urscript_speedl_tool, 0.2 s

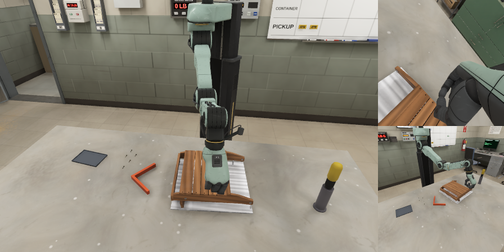R 90 633 612, -9 95 31, 8 32 -94, 0, tips 22 46 129, 25 64 131, 9 52 84, -13 49 75. Base. Camera 768, -1 53 85, 100 1 0

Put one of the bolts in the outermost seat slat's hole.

speedl(in_tool([0.023, 0.014, 0.045, 0.00, 0.00, 0.00]), a=5)
rq_move(255)
set_thumb([0.000, 0.000, 0.000])
set_index([0.000, 0.000, 0.000])
set_middle([0.000, 0.000, 0.000])
set_ring([0.000, 0.000, 0.000])
set_base([0.000, 0.000, 0.00])
